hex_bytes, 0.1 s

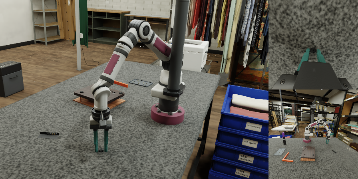R -106 575 842, 0 100 0, 99 0 11, 26. Camera 587, 2 36 93, 100 -4 0

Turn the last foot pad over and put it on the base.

800800800800800800FE8
